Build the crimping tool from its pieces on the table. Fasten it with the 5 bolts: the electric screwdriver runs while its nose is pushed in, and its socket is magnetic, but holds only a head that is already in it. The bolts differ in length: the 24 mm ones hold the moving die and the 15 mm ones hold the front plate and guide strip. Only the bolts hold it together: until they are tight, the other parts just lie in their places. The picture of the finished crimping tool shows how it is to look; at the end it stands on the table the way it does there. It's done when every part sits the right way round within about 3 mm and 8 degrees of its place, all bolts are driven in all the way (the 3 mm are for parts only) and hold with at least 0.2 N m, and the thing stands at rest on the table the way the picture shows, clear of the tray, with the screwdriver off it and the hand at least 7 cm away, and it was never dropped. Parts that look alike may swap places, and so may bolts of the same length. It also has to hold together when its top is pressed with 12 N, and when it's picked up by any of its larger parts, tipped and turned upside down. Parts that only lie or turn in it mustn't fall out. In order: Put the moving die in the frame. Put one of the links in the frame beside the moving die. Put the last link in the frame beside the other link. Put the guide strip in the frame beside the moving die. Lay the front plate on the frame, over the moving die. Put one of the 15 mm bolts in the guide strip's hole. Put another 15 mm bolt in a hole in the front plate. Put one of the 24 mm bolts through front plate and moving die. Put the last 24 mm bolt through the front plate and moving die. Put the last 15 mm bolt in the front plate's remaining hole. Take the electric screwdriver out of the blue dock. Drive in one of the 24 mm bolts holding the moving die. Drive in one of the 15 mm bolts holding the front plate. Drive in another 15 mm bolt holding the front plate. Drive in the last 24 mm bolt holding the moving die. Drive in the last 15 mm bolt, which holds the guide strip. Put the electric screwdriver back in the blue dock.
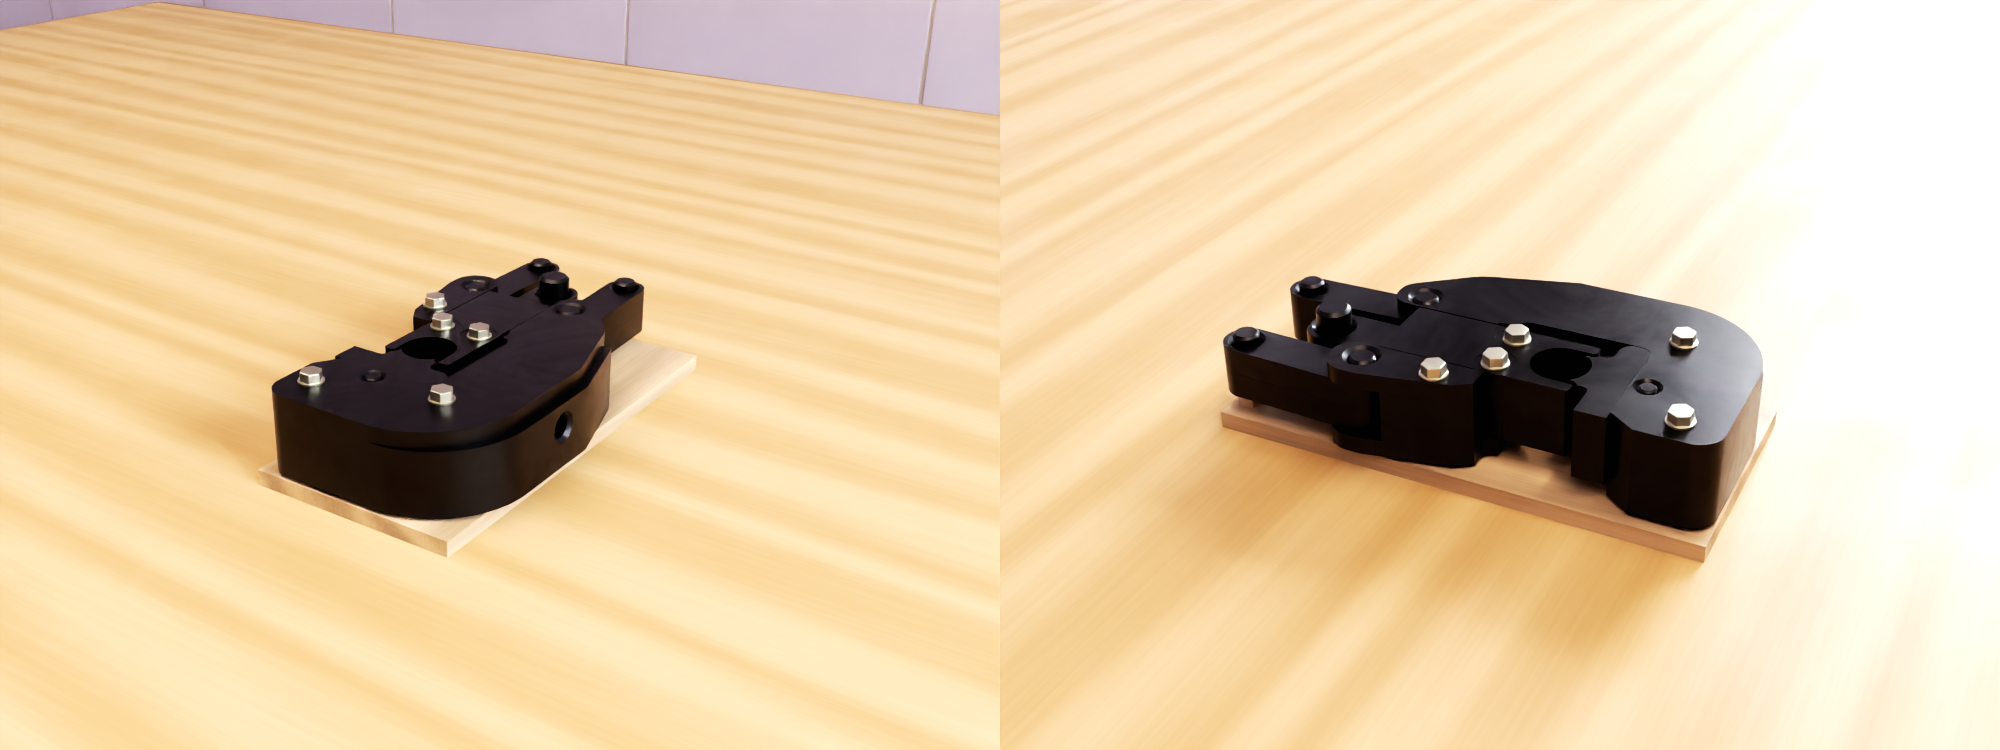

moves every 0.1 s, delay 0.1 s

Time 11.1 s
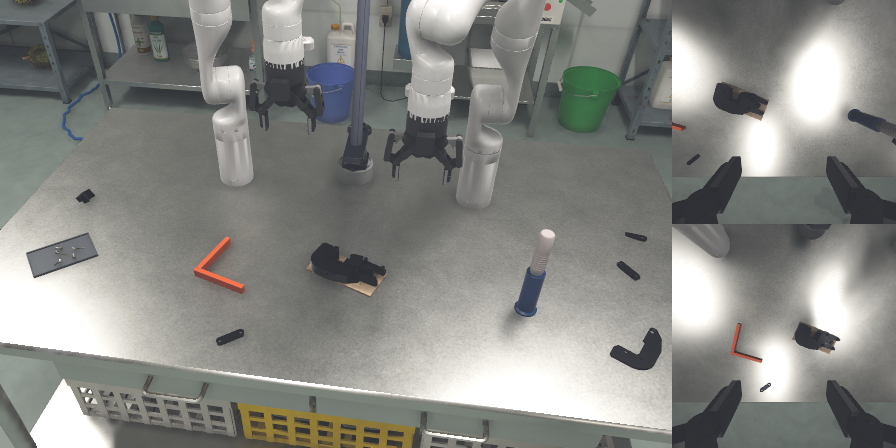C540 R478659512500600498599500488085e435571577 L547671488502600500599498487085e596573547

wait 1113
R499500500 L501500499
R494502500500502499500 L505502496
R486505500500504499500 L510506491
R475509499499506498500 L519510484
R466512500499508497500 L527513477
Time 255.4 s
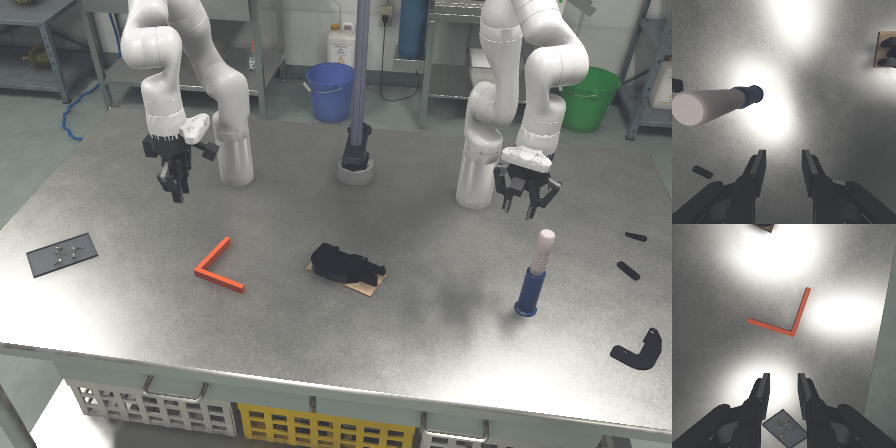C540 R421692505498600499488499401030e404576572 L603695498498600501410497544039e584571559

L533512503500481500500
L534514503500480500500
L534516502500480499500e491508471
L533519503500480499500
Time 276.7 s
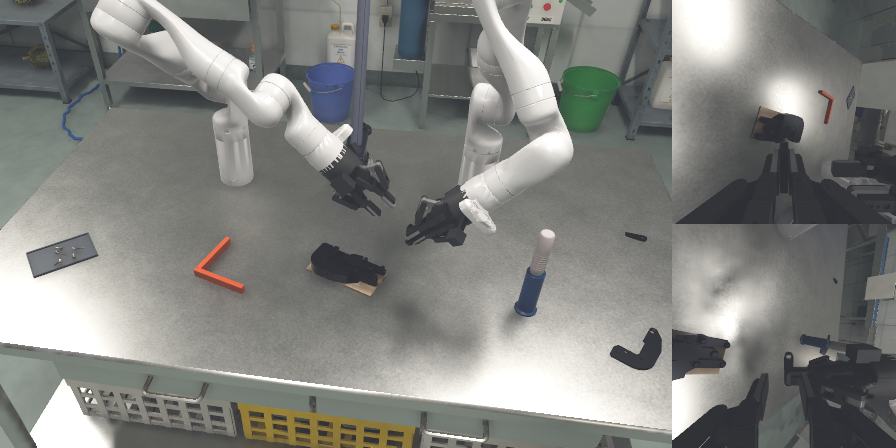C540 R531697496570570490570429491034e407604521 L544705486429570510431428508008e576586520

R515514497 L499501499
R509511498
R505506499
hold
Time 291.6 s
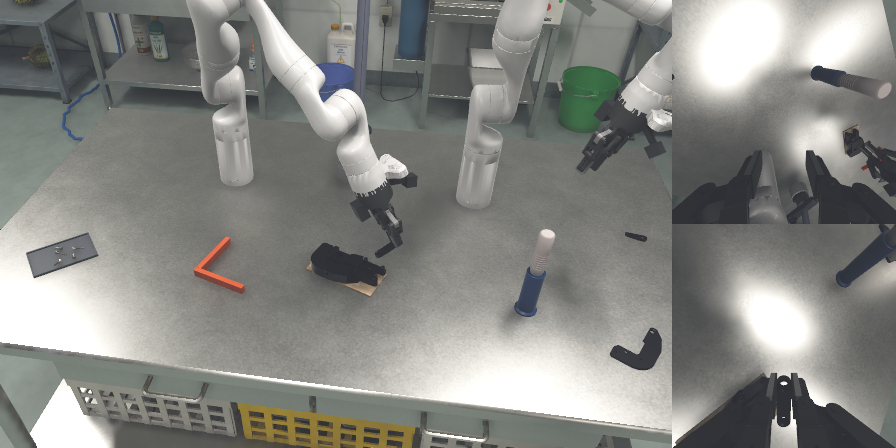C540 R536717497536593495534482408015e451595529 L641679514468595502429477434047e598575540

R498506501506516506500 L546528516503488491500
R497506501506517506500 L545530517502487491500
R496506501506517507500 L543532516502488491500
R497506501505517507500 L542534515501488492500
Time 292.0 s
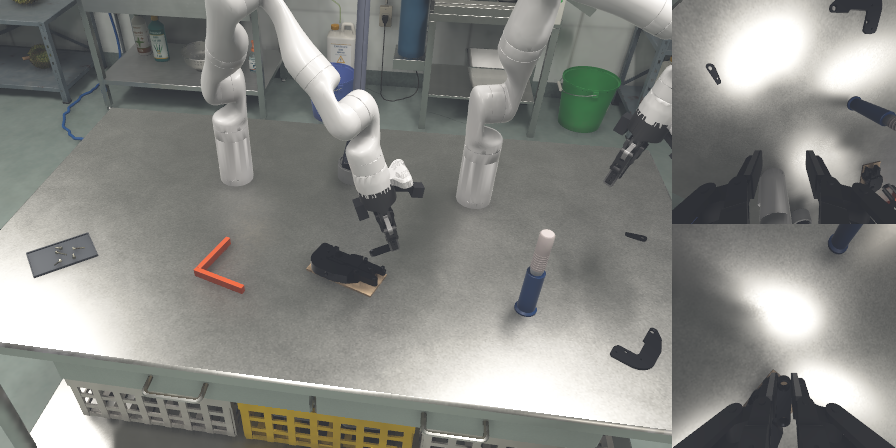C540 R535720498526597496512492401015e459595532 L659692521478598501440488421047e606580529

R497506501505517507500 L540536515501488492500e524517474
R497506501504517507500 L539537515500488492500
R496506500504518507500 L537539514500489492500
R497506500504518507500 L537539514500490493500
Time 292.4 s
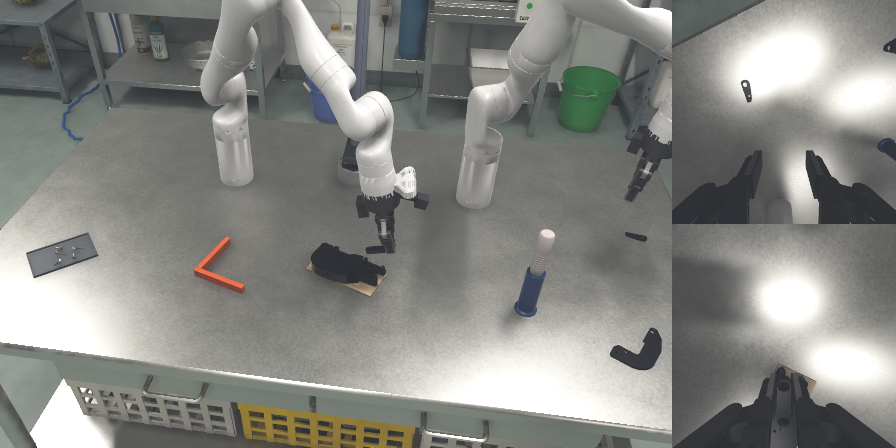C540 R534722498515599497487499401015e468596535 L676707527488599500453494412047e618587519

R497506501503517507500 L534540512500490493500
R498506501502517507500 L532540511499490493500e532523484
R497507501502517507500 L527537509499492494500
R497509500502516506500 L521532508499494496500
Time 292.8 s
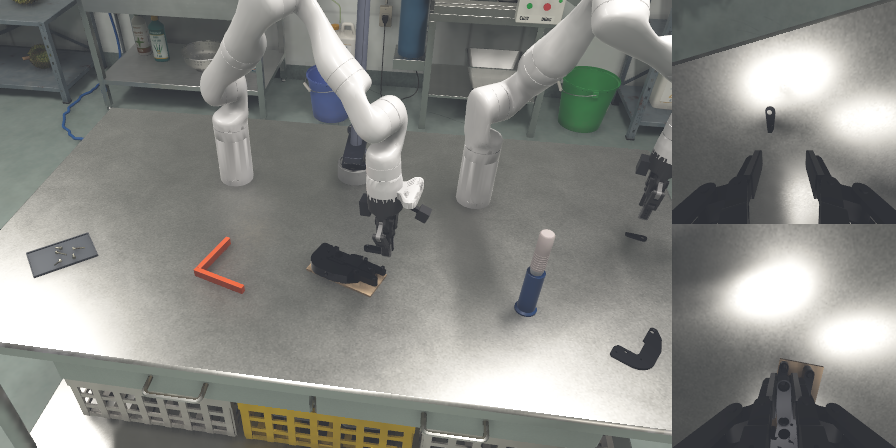C540 R533725499505600499462501407015e476599537 L689723533496600499465498406047e632597513

R498511500501513505500 L512524504499496497500
R499514501501509504500 L505517502
R499512500500506502500 L501508499
R499511500 L501503499
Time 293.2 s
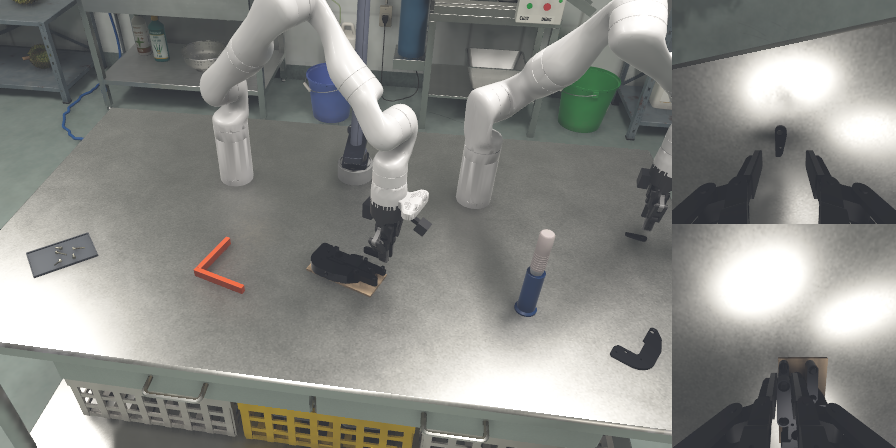C540 R533730499500600500449500414015e482602537 L692731534498600498468498405047e637601511

R500507501
L500500499
hold
hold
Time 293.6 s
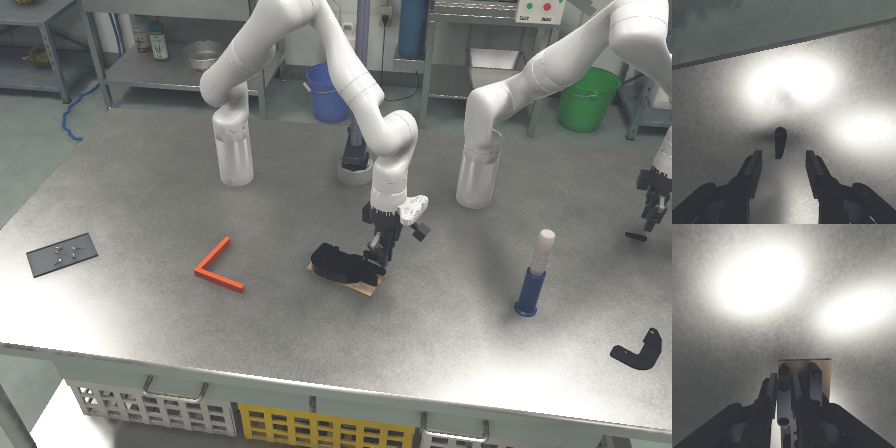C540 R533732499500600499449499414015e482603537 L692731534499600498468498405047e637601511

hold
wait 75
R499503500501500501500
R499506501
R499507501501500501500
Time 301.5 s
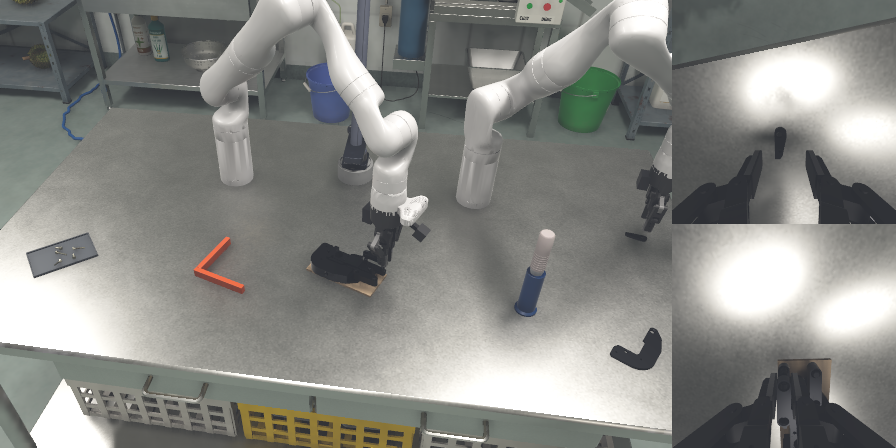C540 R532733499499600500449500414015e483604536 L692731534499600498468498405047e637601511

R500505500
R500503500
R500503500
hold
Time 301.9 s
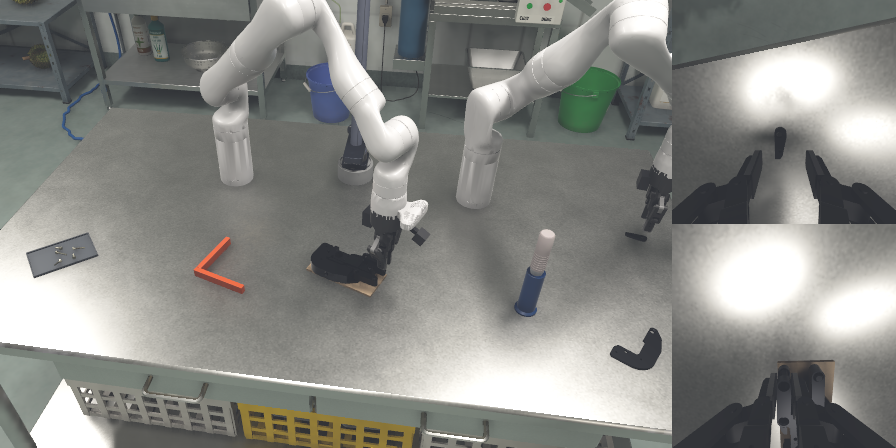C540 R532734499499600501449500414015e483605536 L692731534499600498468498405047e637601511

R499501500
hold
R500501499
hold
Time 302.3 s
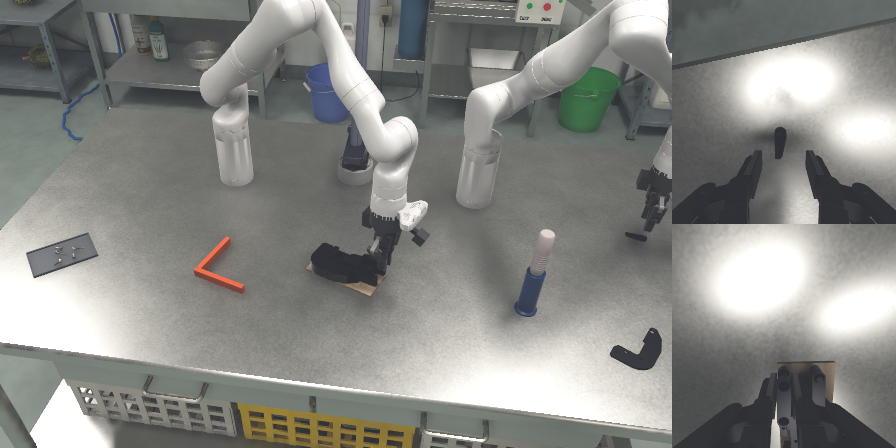C540 R532735499499600500449500414015e483605535 L692731534499600498468498405047e637601511

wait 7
R500501500
R500502500
R500504500
R500506500
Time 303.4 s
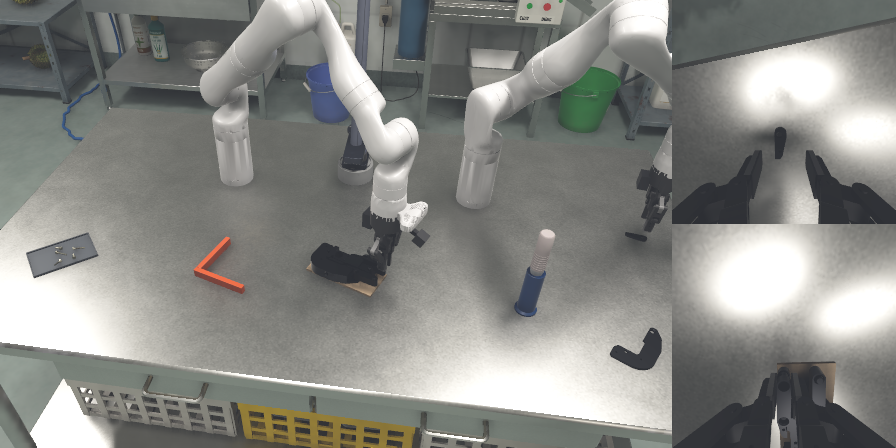C540 R532735499499600501449500414015e484605535 L692731534499600498468498405047e637601511

R500506500
R500506500
R500504500
R500503500
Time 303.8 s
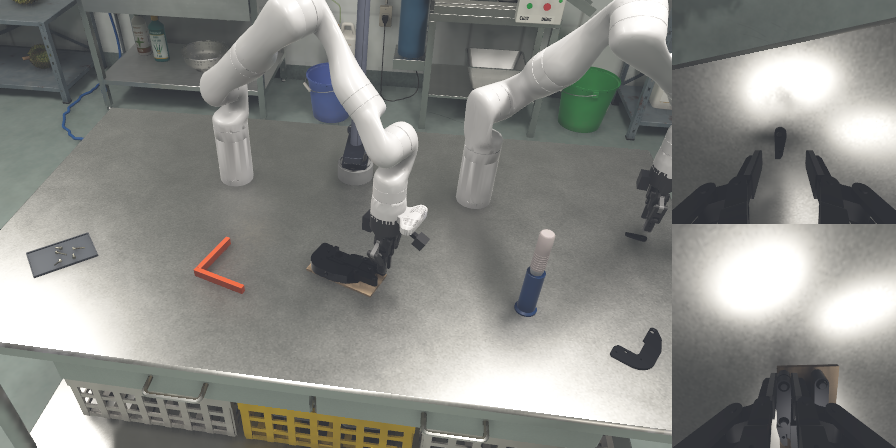C540 R532738499499600501449500414015e484607534 L692731534499600498468498405047e637601511

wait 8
R500502500500500500514
R500502500500500500506
hold
hold
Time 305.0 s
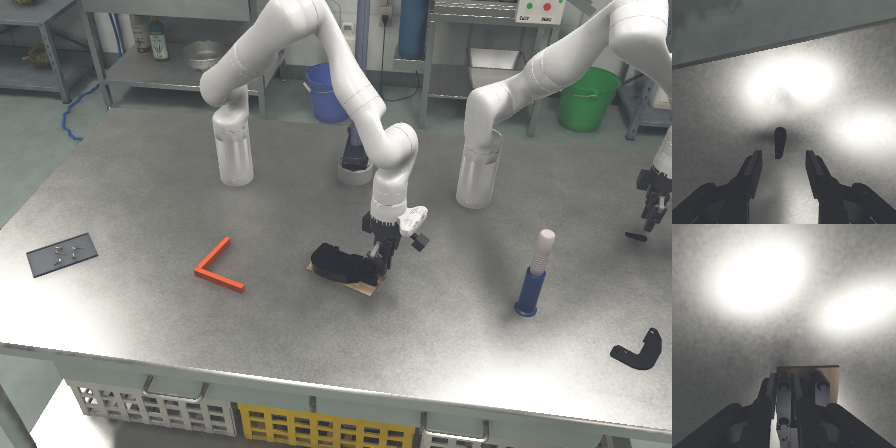C540 R532739499498600501449500414021e485607534 L692731534499600498468498405047e637601511

R500498500
R500496500
R500492500
R500487500
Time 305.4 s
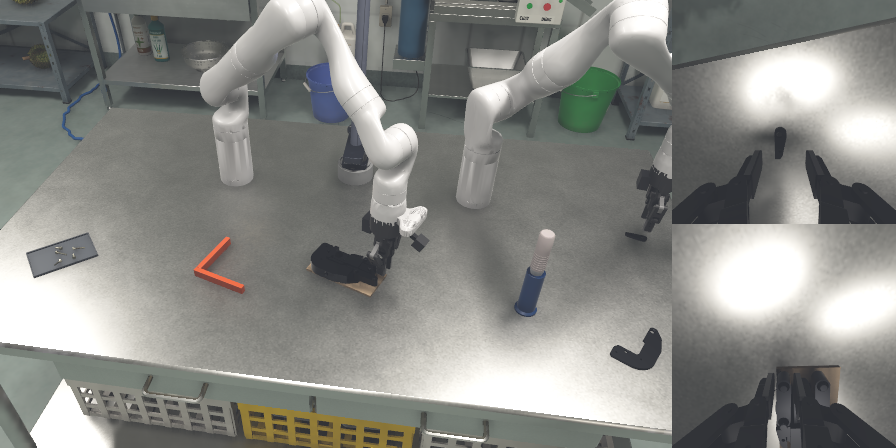C540 R532738499498600501449500414021e484606535 L692731534499600498468498405047e637601511

R497482500
R490479500
R481478501
R471478502
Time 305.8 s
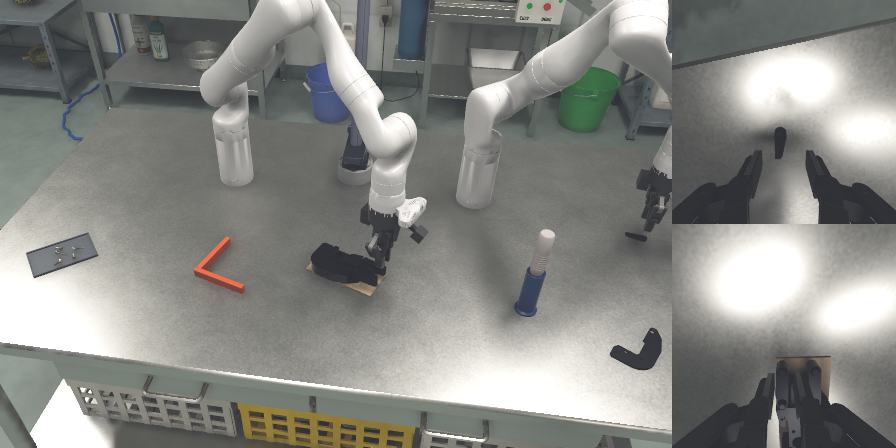C540 R529730499499600500449500414021e479601537 L692731534499600498468498405047e637601511

R462479504
R454480503
R451481505
R450481505
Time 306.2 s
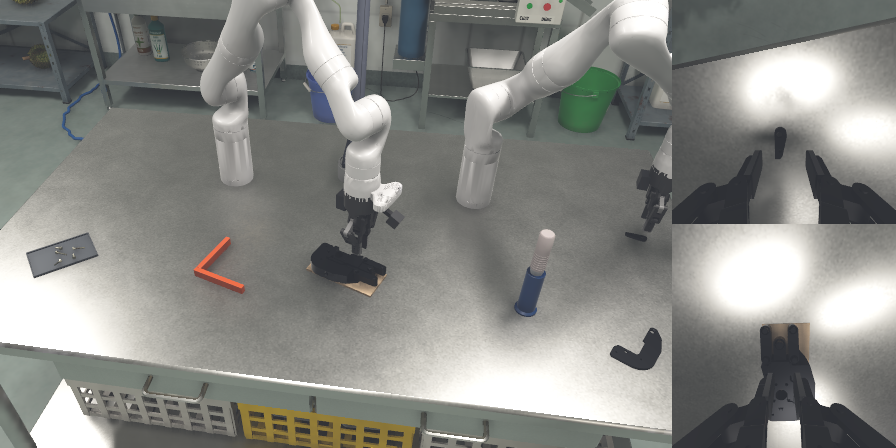C540 R513721500499600500449499414021e466590542 L692731534499600498468498405047e637601512

R449481505
R449482504
R448482503
R449482503e472484521
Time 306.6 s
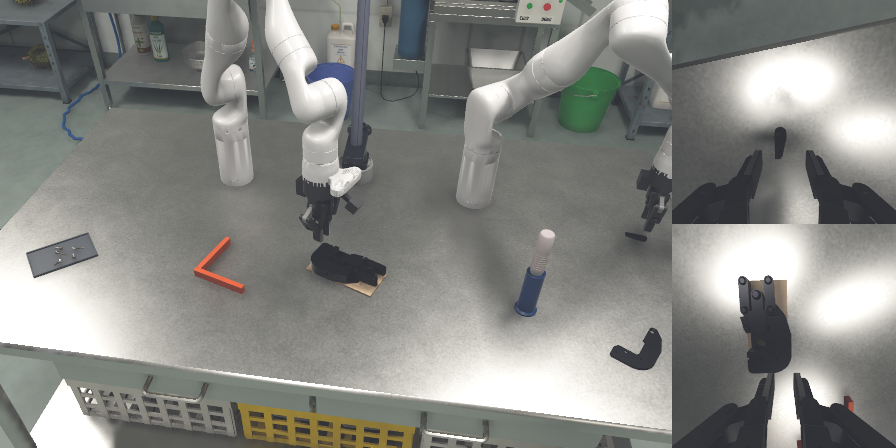C540 R492714502499600500449499414021e451582549 L692731534499600498468498405047e637601512

R448483503
R448484504500500500500
R448484503
R449484503
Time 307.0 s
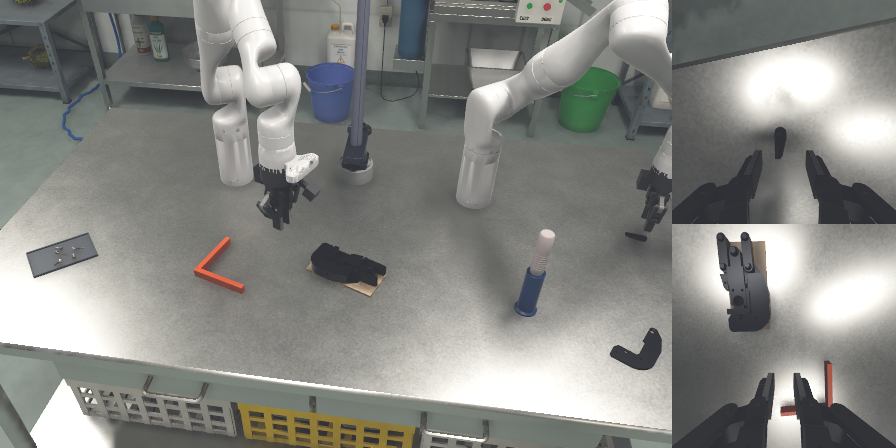C540 R470707502499600500449499414021e440577558 L692731534499600498468498405047e637601512

R448484504
R448484505
R448484504
R447485504
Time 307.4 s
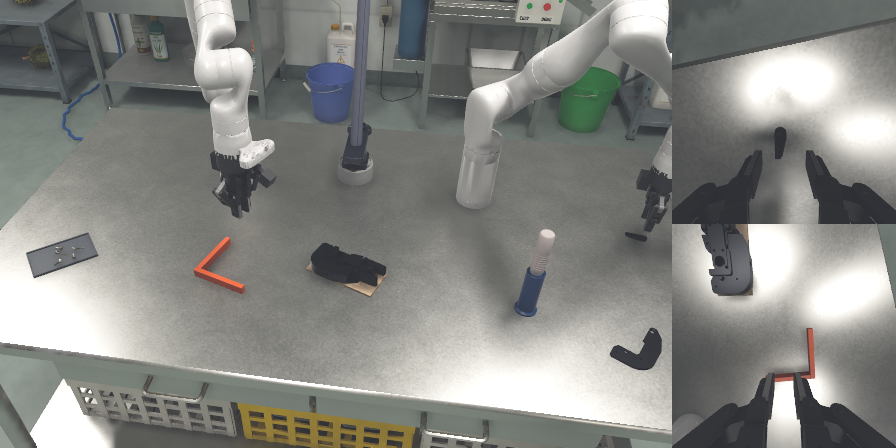C540 R448700504499600500449499414021e432573566 L692731534499600498468498405047e637601512

R448486504
R454487503
R463489503
R474492502
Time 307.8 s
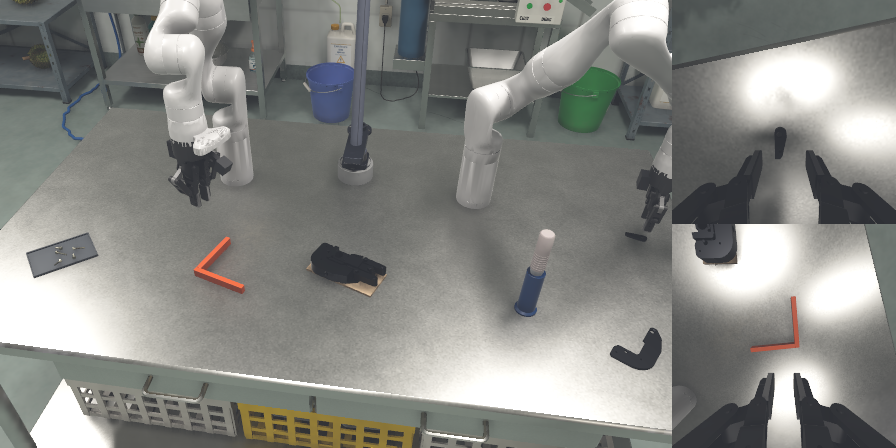C540 R428694505499600500449499414021e428572571 L692731534499600498468498405047e637601512

R484496502
R493499501
hold
R500500499
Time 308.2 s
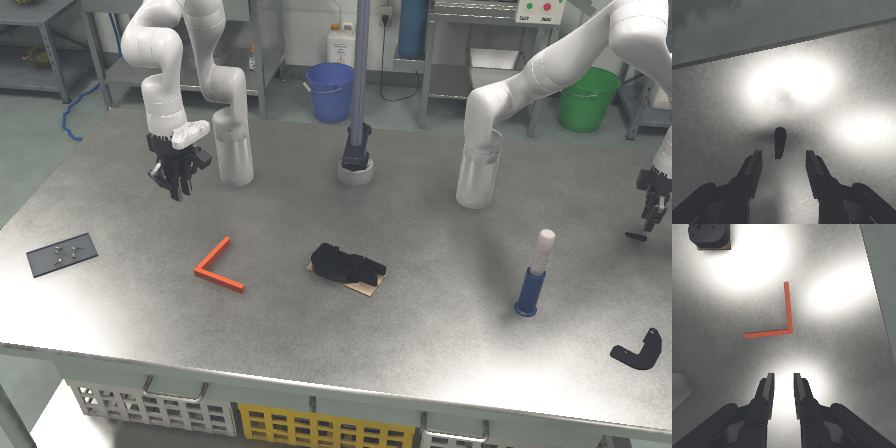C540 R422692506499600500449499414021e427572572 L692731534499600498468498405047e637601511

hold
R500500500
hold
hold
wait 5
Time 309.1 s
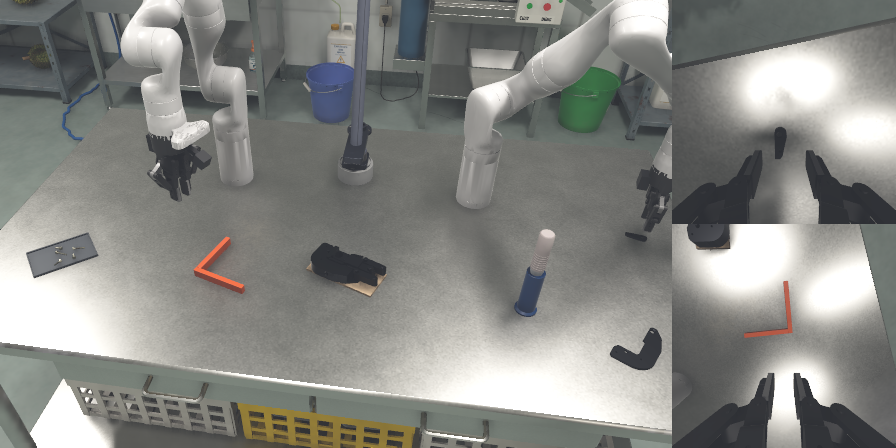C540 R422692506498600500449499414021e427572572 L692731534499600498468498405047e637601512

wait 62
L500501500500500500484
L500505501
L501511502
L502517502
L502519501
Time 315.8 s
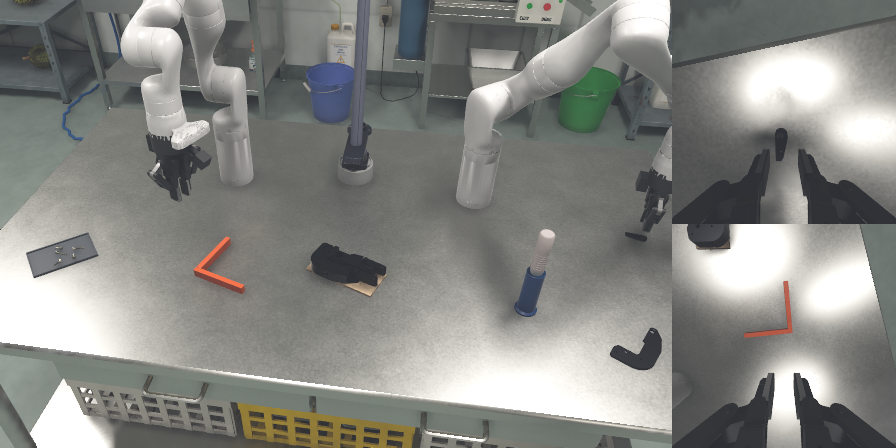C540 R422692506498600500449499414021e427572572 L693734534499600498468498405031e640603511

L501519501500499500500
L501515501
L500511501
L501506501
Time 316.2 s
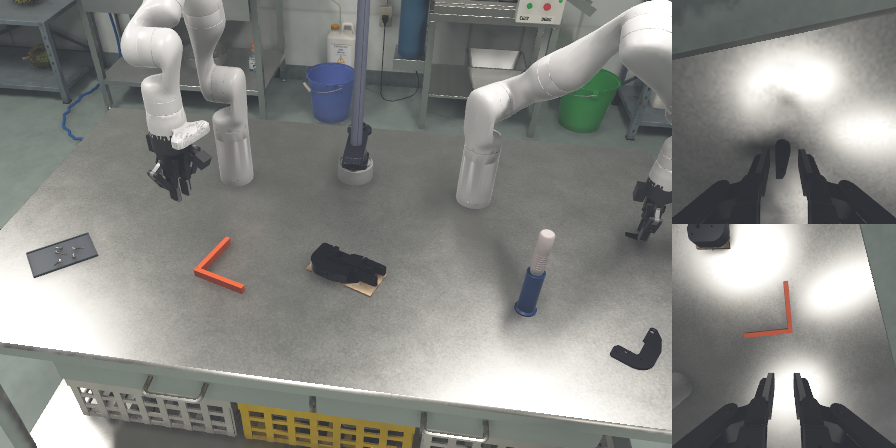C540 R422692506498600500449499414021e427572572 L693741535498600498469498405031e644606510

L500502500
hold
L499500500500500500469
hold
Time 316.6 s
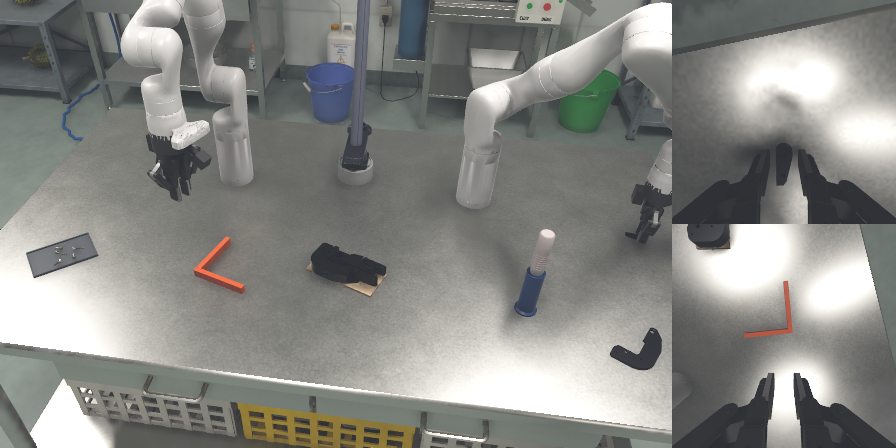C540 R422692506498600500449499414021e427572572 L693742535499600498469498405031e645607510

L500500500
hold
hold
hold
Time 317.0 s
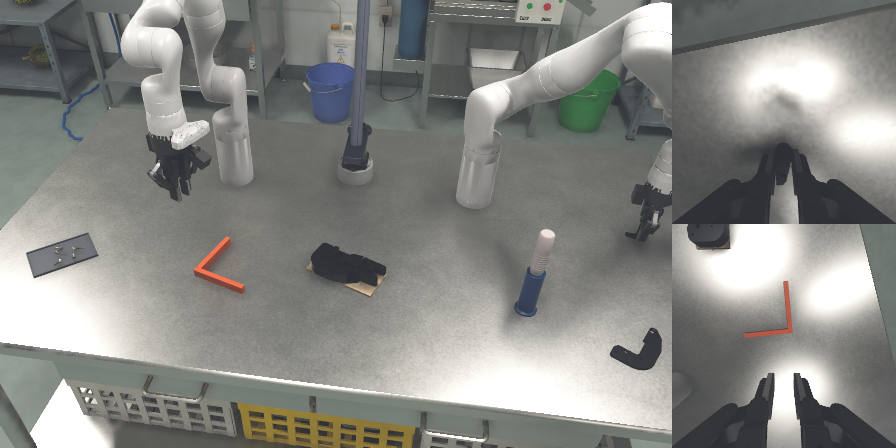C540 R422692506498600500449499414021e427572572 L693742535499600498469498405016e645607510

hold
L500498500
L500495500e495499498
L500489499
L500484499
L501480500
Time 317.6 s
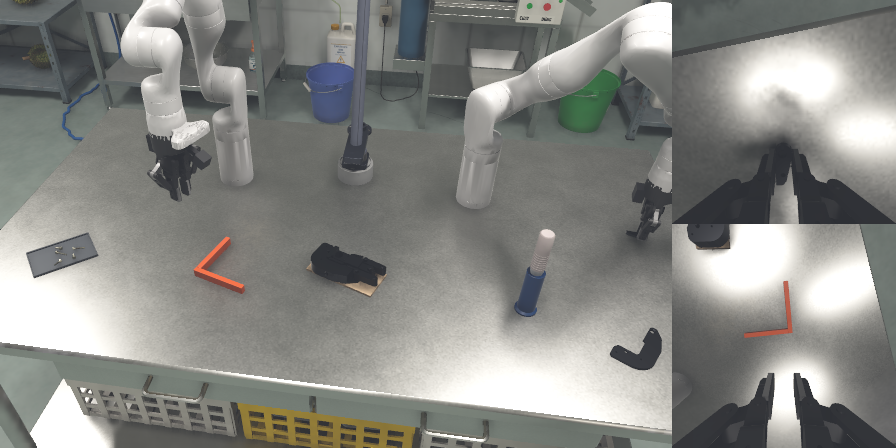C540 R422692506498600500449499414021e427572572 L693739535499600498469498405016e642605510

L501480500
L500484500
L500489500
L500495500
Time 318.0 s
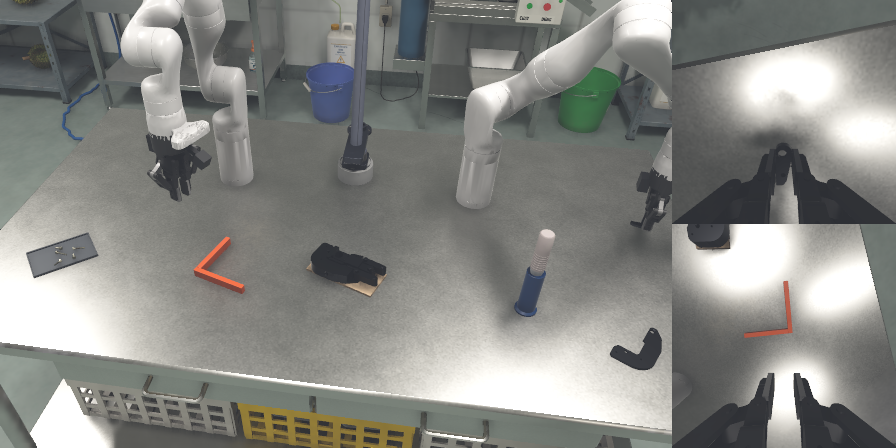C540 R422692506498600500449499414021e427572572 L693732535499600498469498405016e639601512

hold
L500499500
hold
hold
hold
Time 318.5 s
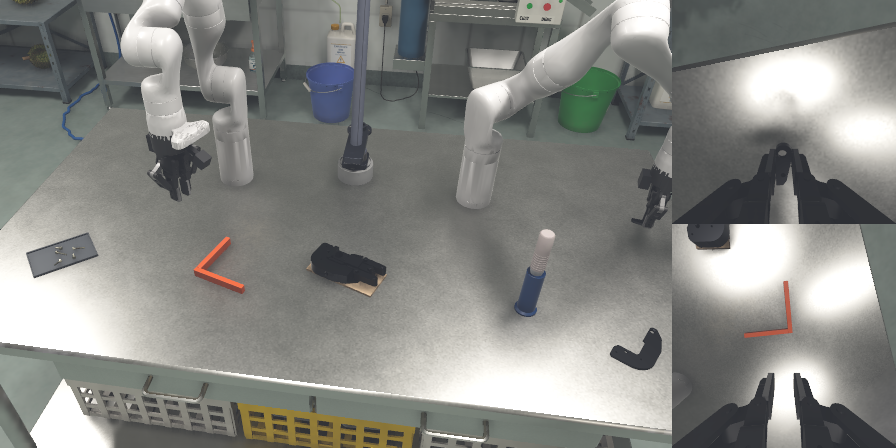C540 R422692506498600500449499414021e427572572 L693731535499600498469498405016e638601512

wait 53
L497498499500501500500
L491494499500502501500
L481487497501503503500
L472480495501505506500
L463474493501507508500e473484504
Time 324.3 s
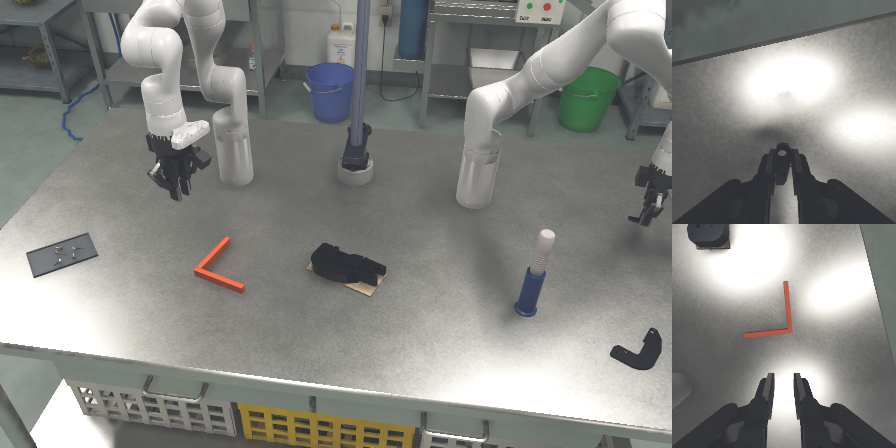C540 R422692506498600500449499414021e427572572 L688727534496600499466497406016e632597513

L456470493501508510500
L452469492501508510500
L452469492501508510500
L451470492501508511500
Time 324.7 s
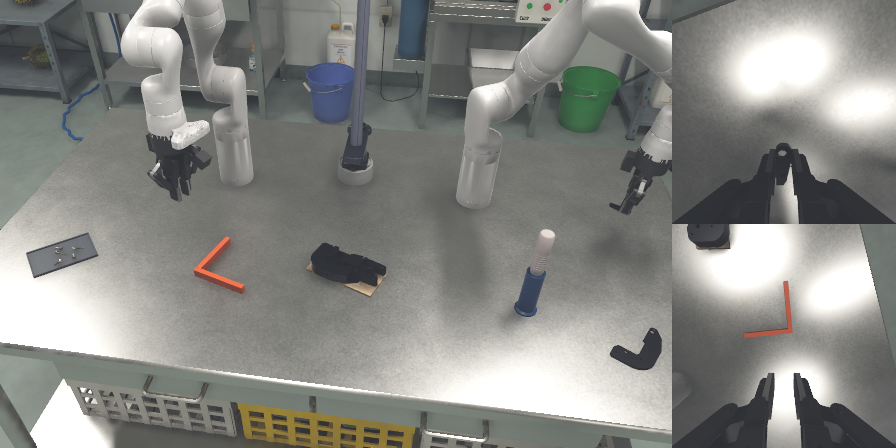C540 R422692506498600500449499414021e427572572 L670715530484599500456493410016e619588518

L451470492500509512500e473485516
L450471491500509512500
L449473491499509512500
R501500500499500498500 L448474490499509512500
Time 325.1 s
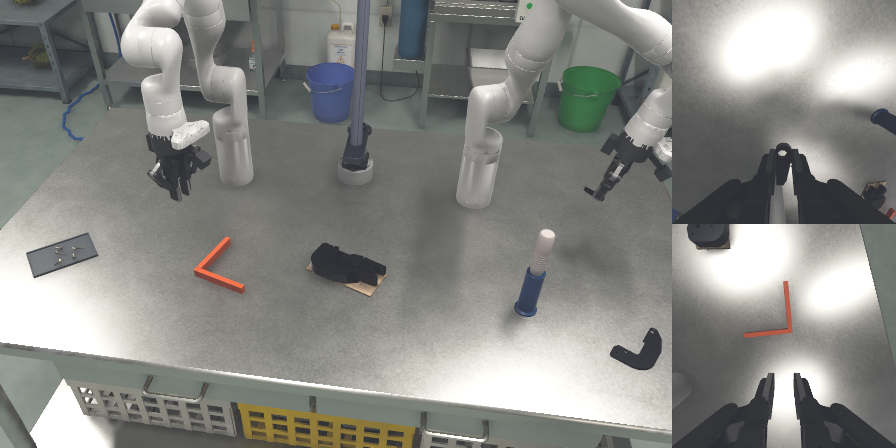C540 R422692506498600500449499414021e427572572 L649702527469595502447485416016e607581527

R503500499499499496500 L448474490499509512500
R505499499499498492500 L447474490499509512500e482490521
R507499498498497489540 L447475491498508512500
R508499498497496485540 L447478491497508512500
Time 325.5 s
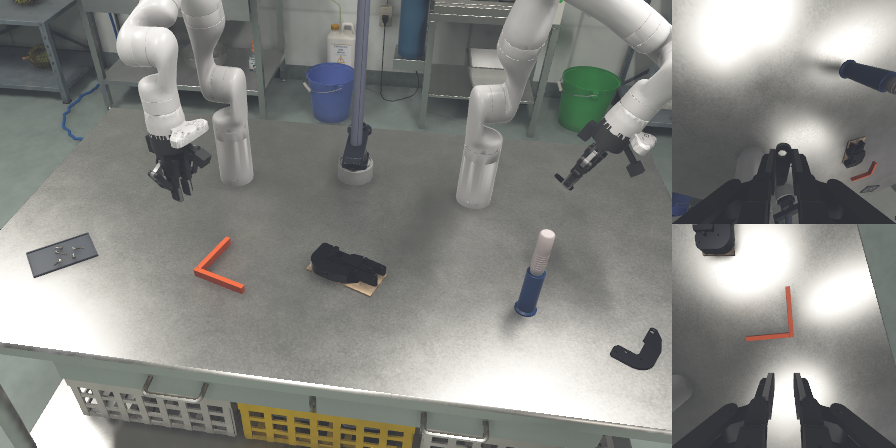C540 R424692505506600499450502413021e425572572 L628692522455589505440474424016e599576537

R511499497497495482540e482503496 L447480491497508513500
R512499497496495480524 L446482490496509513500
R512499497495495480500 L445483490496508513500
R512499497495496480500 L444484490496508513500
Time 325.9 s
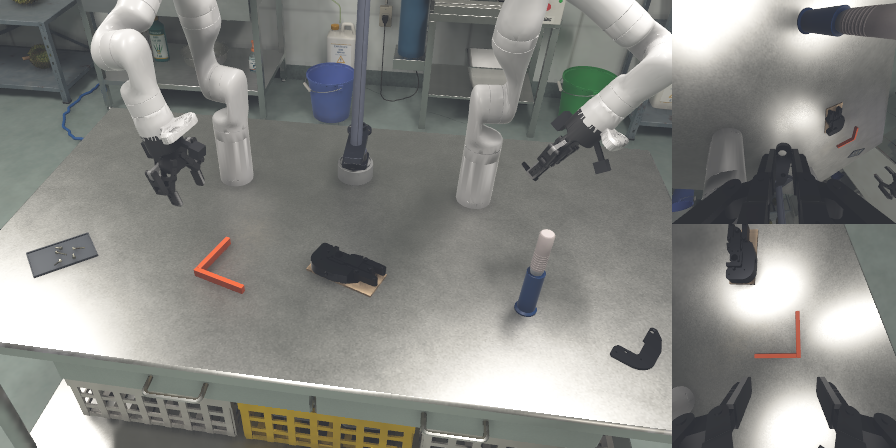C540 R428692504530595496458509410068e418573570 L606683518442581507437460433016e596573545

R512499498495496480500 L445485489495507513500e492498507
R512499497495495480500 L444487489494507513500
R512499497494495480500 L444489489494507513500
R511500497494496479500 L443491490494507513500
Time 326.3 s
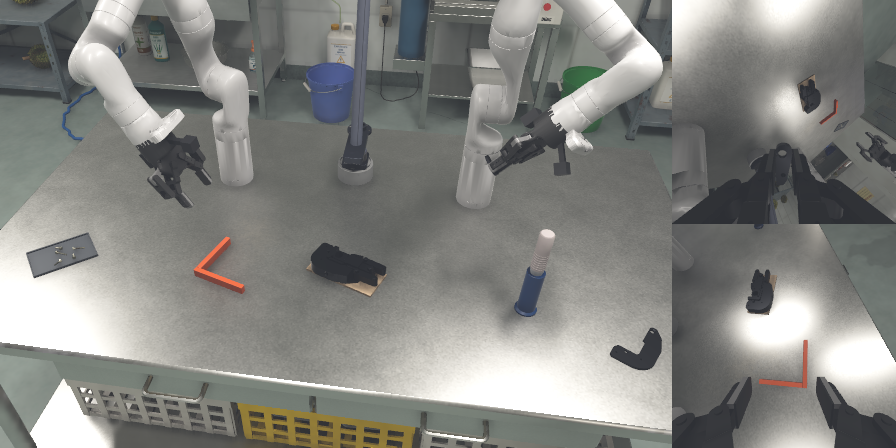C540 R434691503555583493468513406068e408577565 L583677514429570509438445444016e593573547

R512500497493497479500 L444493490494506514500
R511500497493497480500 L444494490494505514500
R512500498493497480500 L444496489493505514500
R511501498493497480500 L443498489493505513500e486507482
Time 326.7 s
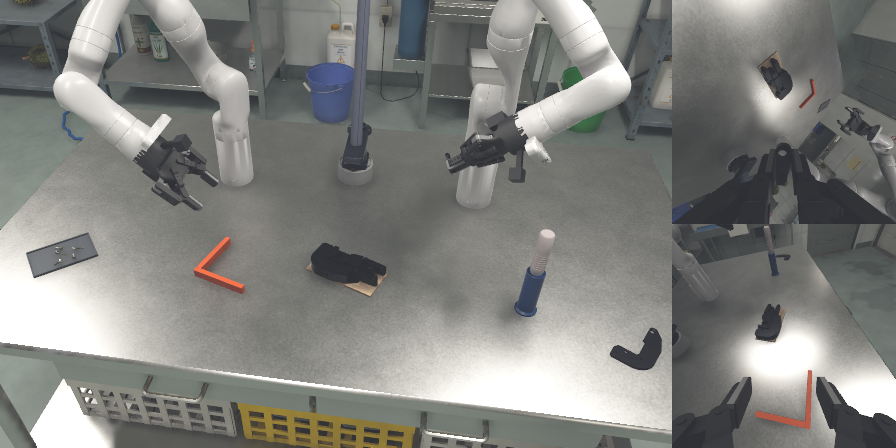C540 R439691502576563489476512404068e393584558 L560674509419557511445430454016e589574544

R512501498493497480500 L443500489493505513500
R511501497493497481500 L443503490492504514500
R511501498493498481500 L444506490492503514500
R511501497492499480500 L444507490492502514500
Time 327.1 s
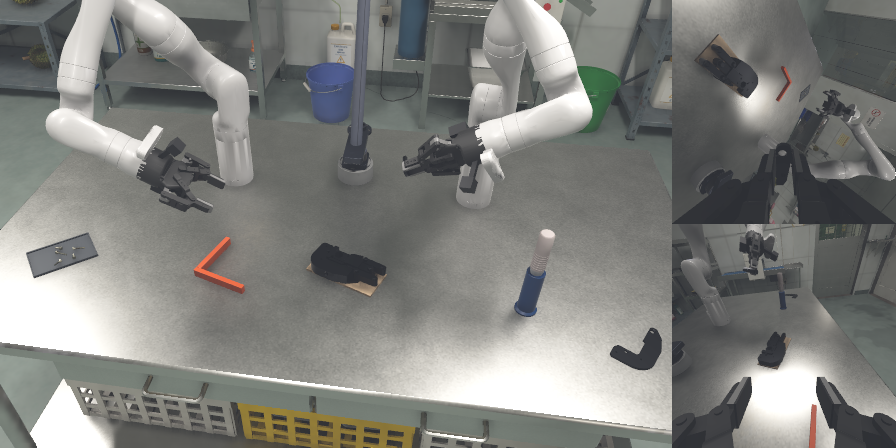C540 R444691501591539488484508402068e377597551 L537675505410542513456417467016e582578534

R511502498492499481500 L445507489492502513500e474520468
R509501498494499485500 L445510489492502513500
R505500498496500490500 L445513488492502513500
R505500499497500493500 L445516489492501513500
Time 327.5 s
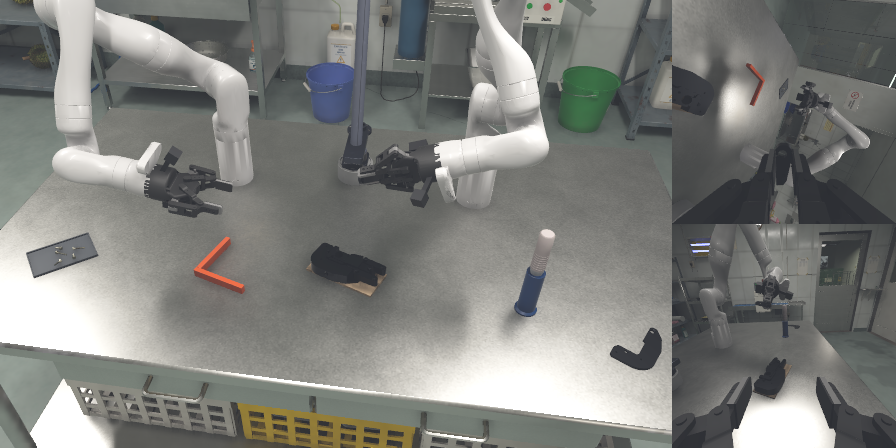C540 R448692500598515487486502401068e365611545 L514678501405527514470407479016e571587520

R508501499497500493500 L446517490492501513500
R515501498497500493500 L447519490492500513500e464540468
R521502497498500493500 L448520490492500513500
R524501497498500495500 L451519491493500512500
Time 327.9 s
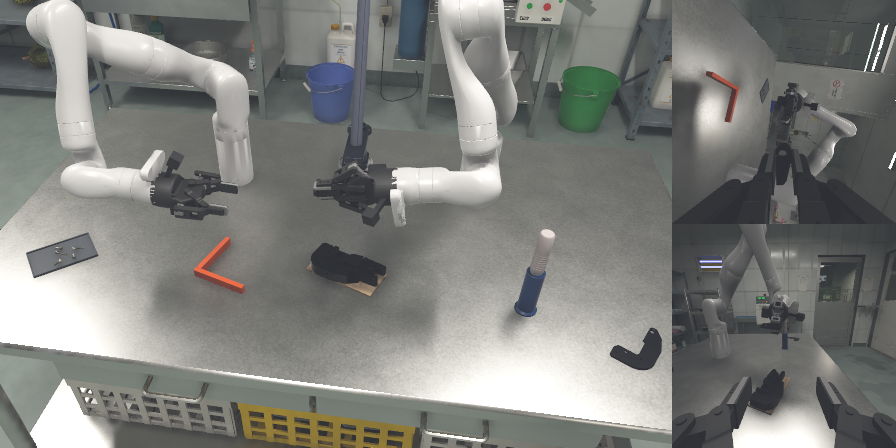C540 R453692499599505487487500401068e361619541 L492684496402511514487401490016e558603507

R523501497499500498500 L457517491494499511500
R518500497 L467512493495499508500
R512500498 L478509495497499505500
R507500499 L488505496498499503500
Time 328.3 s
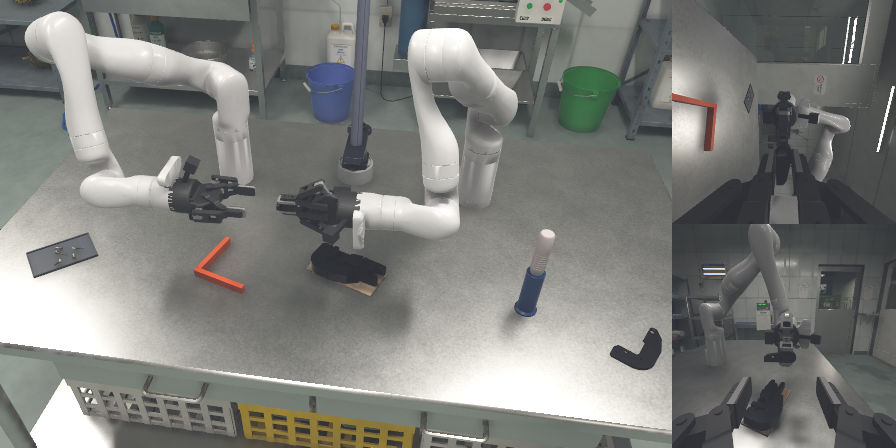C540 R461692498599502487487499401068e363621537 L475690493401499514501400499016e549615501

hold
hold
hold
hold
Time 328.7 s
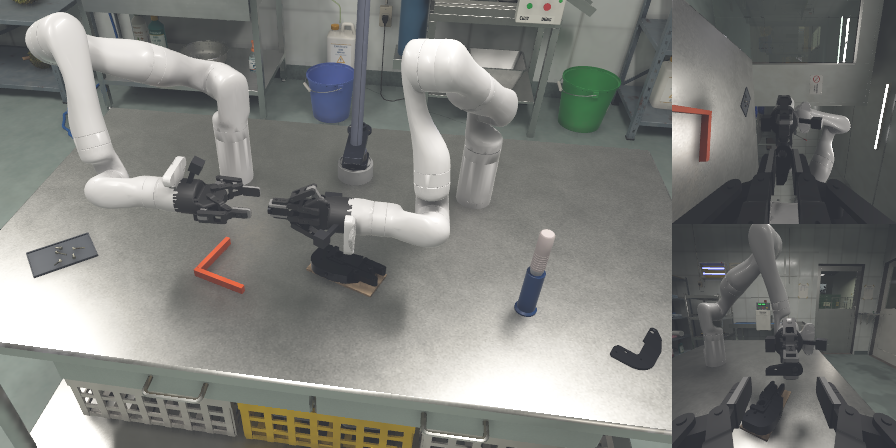C540 R463692498599502487487499401068e363621537 L474691492401498514502400500016e549616500

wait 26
R500499500500500500494
R503499500
R506499499
R510499498
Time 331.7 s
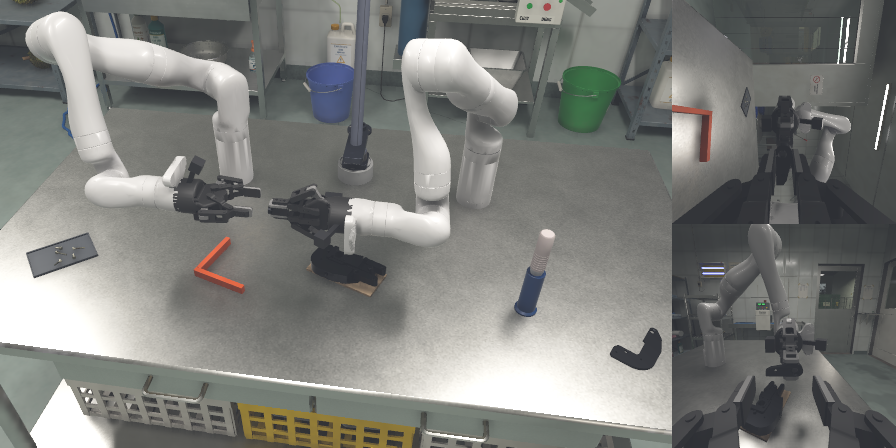C540 R464692498599502487487499401062e363621537 L474691492401498513502400500016e549616500

R513499497
R515498498
R514499498501500500500
R509499499
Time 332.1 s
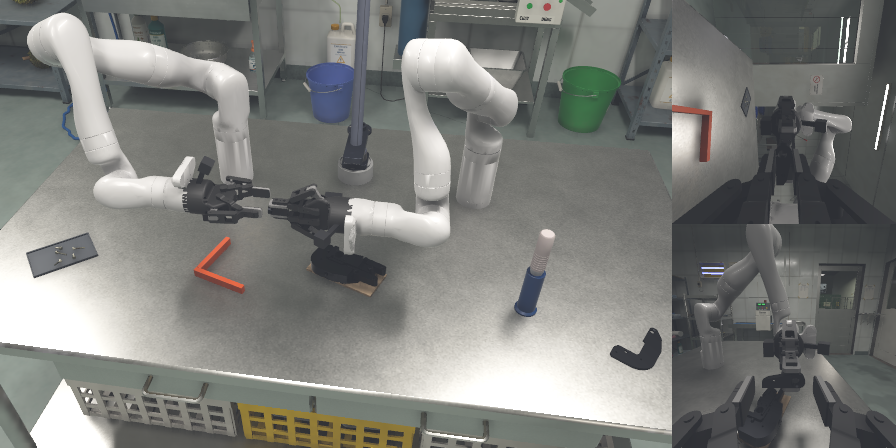C540 R469691497599502487487499401062e365621534 L474691492401498514502400500016e549616500

R506499499
hold
hold
hold
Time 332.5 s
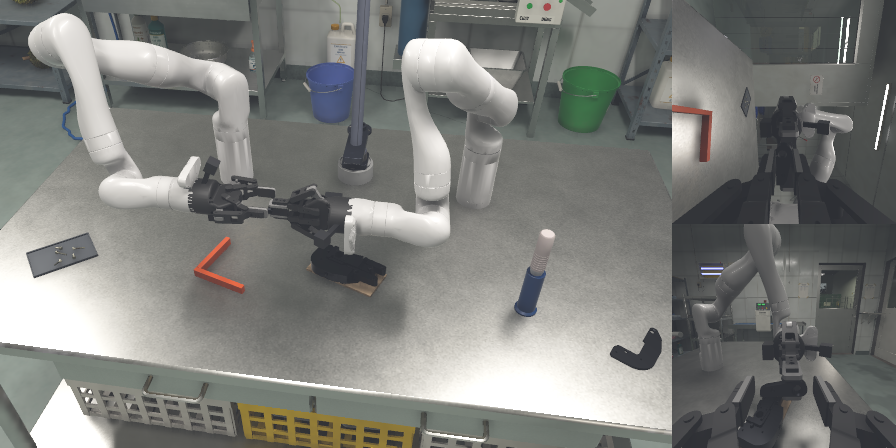C540 R471691496599502487487500401062e366621534 L474691492401498513502400500016e549616500

R500501500500500500460
R500501500500500500460
R500500500500500500460
R500500500500500500460
R500500500500500500490
